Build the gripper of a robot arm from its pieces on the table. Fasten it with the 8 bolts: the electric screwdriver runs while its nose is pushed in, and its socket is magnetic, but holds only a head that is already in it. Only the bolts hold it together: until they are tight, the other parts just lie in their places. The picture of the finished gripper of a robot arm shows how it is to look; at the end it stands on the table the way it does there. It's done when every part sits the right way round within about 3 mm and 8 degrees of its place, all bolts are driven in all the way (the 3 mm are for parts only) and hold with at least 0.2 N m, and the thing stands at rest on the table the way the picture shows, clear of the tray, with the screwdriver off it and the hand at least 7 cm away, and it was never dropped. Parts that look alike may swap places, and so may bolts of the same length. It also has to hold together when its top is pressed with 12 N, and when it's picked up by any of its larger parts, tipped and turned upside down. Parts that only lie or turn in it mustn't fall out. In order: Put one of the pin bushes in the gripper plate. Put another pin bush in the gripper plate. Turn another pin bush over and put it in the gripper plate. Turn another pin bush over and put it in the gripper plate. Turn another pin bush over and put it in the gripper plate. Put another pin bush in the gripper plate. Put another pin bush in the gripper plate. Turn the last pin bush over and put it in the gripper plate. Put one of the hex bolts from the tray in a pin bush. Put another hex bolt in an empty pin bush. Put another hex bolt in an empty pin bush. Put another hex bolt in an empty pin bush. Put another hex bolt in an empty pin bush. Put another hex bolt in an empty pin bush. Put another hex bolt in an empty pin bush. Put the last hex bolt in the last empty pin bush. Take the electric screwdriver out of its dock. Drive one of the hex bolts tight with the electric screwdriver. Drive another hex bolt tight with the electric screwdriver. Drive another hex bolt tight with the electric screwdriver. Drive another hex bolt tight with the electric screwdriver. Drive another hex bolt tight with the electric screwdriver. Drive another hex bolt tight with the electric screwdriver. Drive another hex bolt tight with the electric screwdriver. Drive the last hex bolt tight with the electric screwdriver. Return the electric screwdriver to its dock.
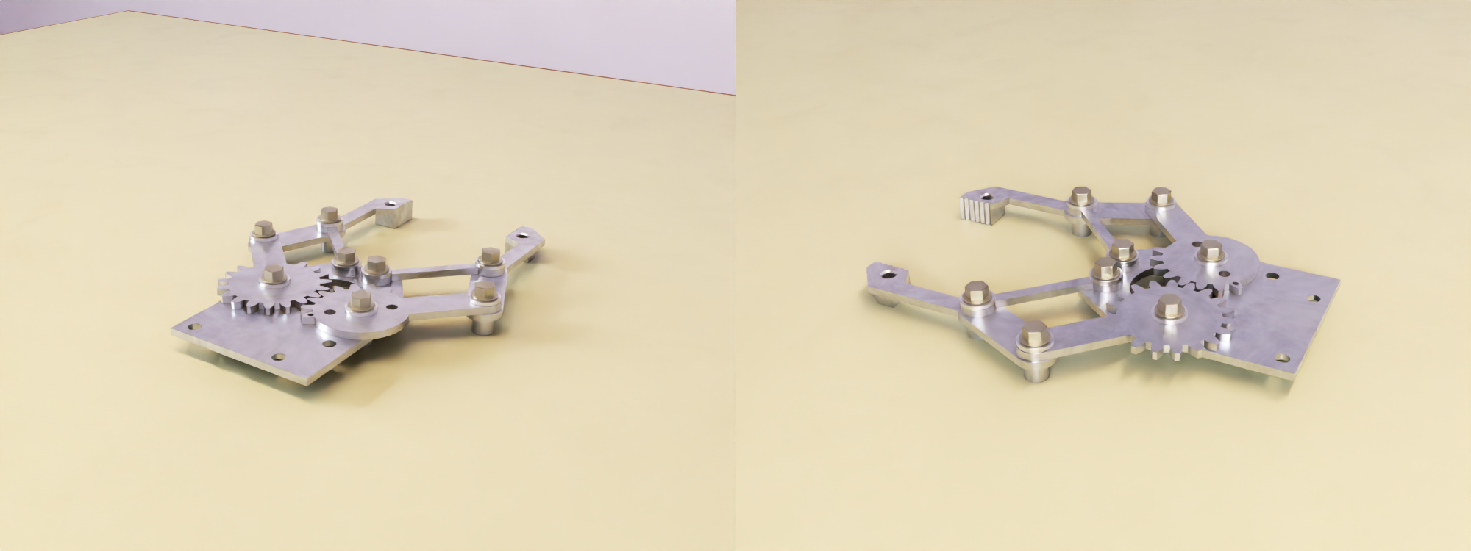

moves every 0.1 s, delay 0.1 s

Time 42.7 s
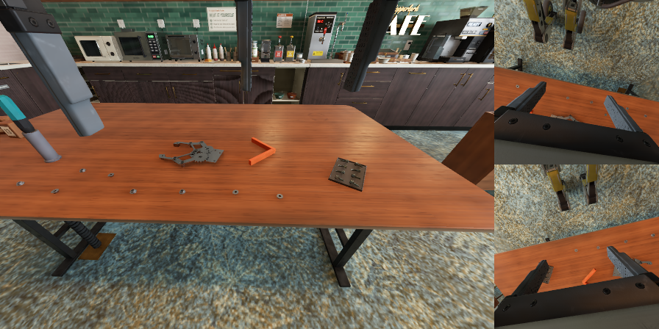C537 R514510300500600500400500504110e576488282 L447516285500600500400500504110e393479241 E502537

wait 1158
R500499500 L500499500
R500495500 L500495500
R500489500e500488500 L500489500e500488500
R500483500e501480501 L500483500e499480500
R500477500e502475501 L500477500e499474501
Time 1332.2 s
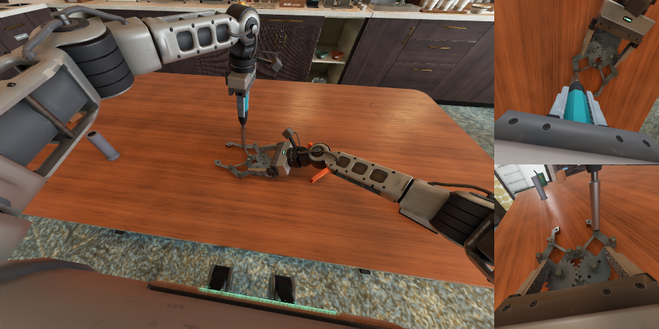C552 R506613344417545533537500593103e594568272 L496577363500600501473501404030e443522315 E508552

hold
hold
hold
hold
hold
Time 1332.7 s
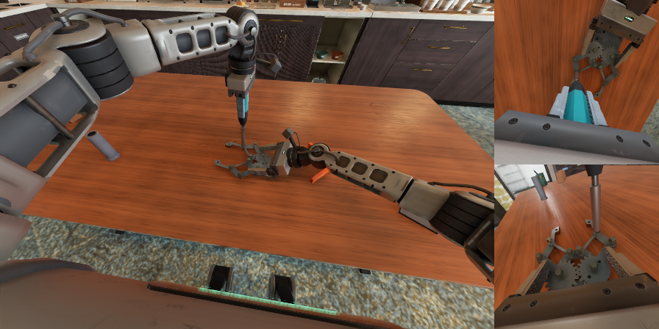C552 R506613344417545533537500593103e594568272 L496577363500600501473501404030e442523315 E508552

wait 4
L500504501
L500505501
L501506501
L501506501
L501506501
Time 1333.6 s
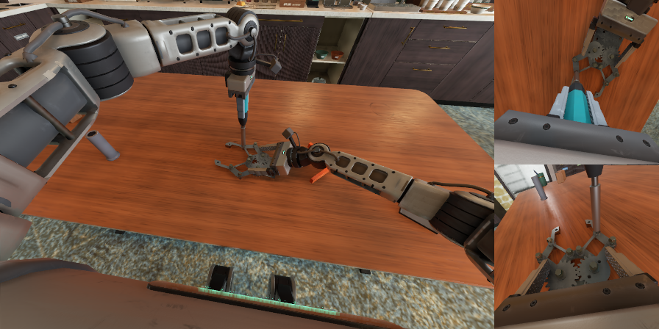C552 R506613344417545533537500593103e594568272 L496578363500600501473501404030e442523315 E508552

L500507501
L500507501
L500507501
L500507501
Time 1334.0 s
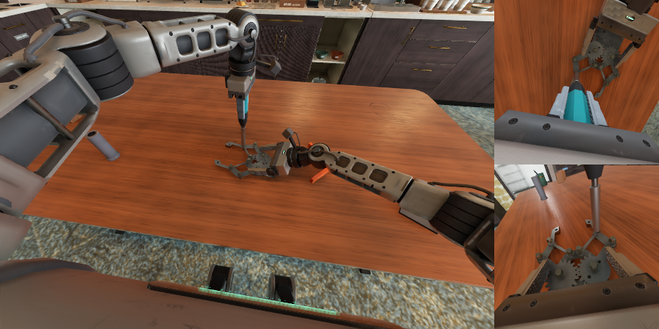C552 R506613344417545533537500593103e594568272 L496578363500600501473501404030e442523315 E508552

hold
L500507501
hold
L500507501
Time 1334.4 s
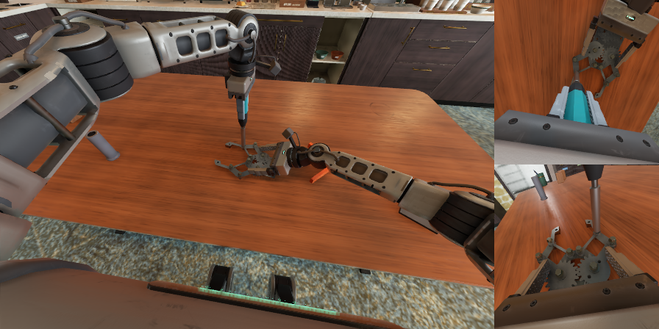C552 R506613344417545533537500593103e594568272 L496579363500600501473501404030e442523315 E508552

L500507501
hold
L500507501
L500508501
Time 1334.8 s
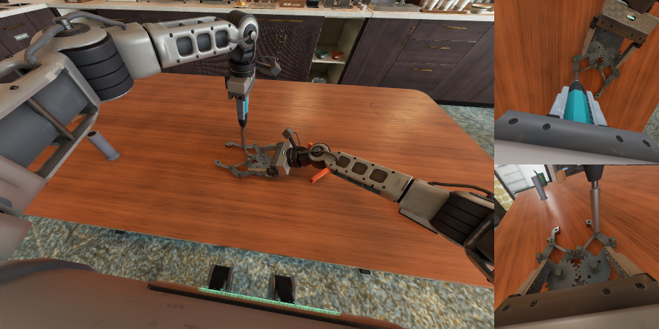C552 R506613344417545533537500593103e594568272 L496579363500600501473501404030e442523315 E508552

hold
hold
L500507501
hold
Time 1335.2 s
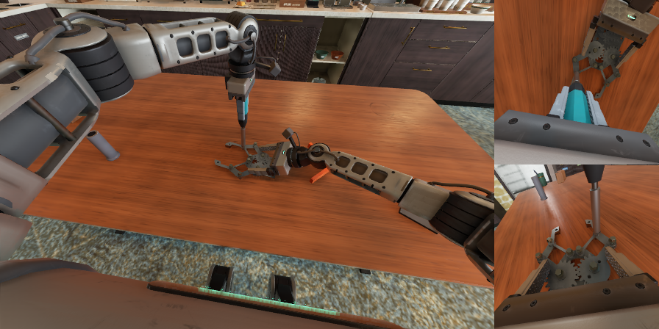C552 R506613344417545533537500593103e594568272 L496579363500600501473501404030e442524315 E508552

hold
hold
hold
hold
